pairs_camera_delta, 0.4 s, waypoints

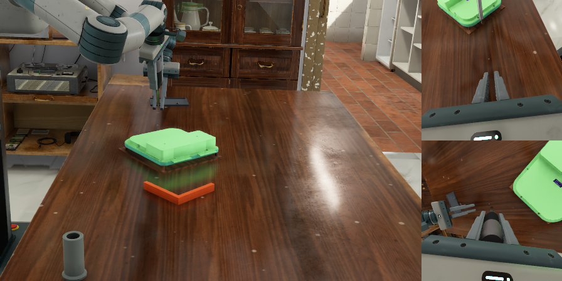R -174 -189 1931, -2 69 72, -33 68 -66, 35. L -188 -124 2155, -6 95 -30, -100 -8 -5, 15. Base. Camera 654, 4 -94 -33

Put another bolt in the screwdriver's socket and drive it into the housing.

R: position x=+33 y=+11 z=-128 rotation rx=-11.0 ry=-1.0 rz=+0.9 grip=-10 | L: position x=-9 y=-44 z=+122 rotation rx=+28.3 ry=-11.1 rz=-0.1 | base forward=+0 left=+0 turn_left=+0.0
